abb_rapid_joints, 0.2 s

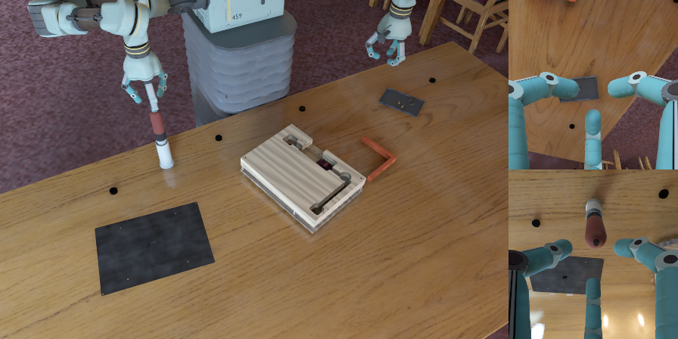R joints 134 82 -115 124 -119 127 120, 328 -406 273, 1 0 -100, 55 84 1, 52, tips 0 -34 146, 29 16 146, -29 17 146. L joints 103 56 -88 109 -122 124 -115, 450 307 258, 0 -1 -100, -59 -81 1, 34, tips 0 25 133, 22 -13 133, -22 -13 133. Torso joints 330. Base. Camera 1207 -545 1002, -56 30 -77, 45 89 1
T_ROB_R: MoveAbsJ [134.5,82.0,-115.0,124.0,-119.3,127.1,120.3], vmax, fine, tool0;
T_ROB_R: g_MoveTo 51.8;
T_ROB_R: Set_thumb [0.0,-33.8,146.4];
T_ROB_R: Set_index [29.5,16.5,146.1];
T_ROB_R: Set_middle [-29.4,17.2,146.3];
T_ROB_L: MoveAbsJ [102.8,56.3,-88.1,108.9,-122.0,123.6,-115.4], vmax, fine, tool0;
T_ROB_L: g_MoveTo 34.3;
T_ROB_L: Set_thumb [0.0,25.3,132.9];
T_ROB_L: Set_index [21.8,-12.6,132.6];
T_ROB_L: Set_middle [-21.6,-12.5,132.7];
Set_torso [330.2];
Set_base [0.0,0.0,0.0];

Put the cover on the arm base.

T_ROB_R: MoveAbsJ [134.5,82.8,-115.4,123.3,-119.8,127.2,118.9], vmax, fine, tool0;
T_ROB_R: g_MoveTo 51.9;
T_ROB_R: Set_thumb [0.0,-33.8,146.2];
T_ROB_R: Set_index [29.5,15.9,146.2];
T_ROB_R: Set_middle [-29.5,17.3,146.2];
T_ROB_L: MoveAbsJ [102.9,55.5,-88.0,109.1,-122.1,123.9,-114.7], vmax, fine, tool0;
T_ROB_L: Set_thumb [0.0,25.5,133.0];
T_ROB_L: Set_index [21.4,-12.0,132.5];
T_ROB_L: Set_middle [-21.4,-12.1,132.6];
Set_base [1.4,-34.4,0.0];
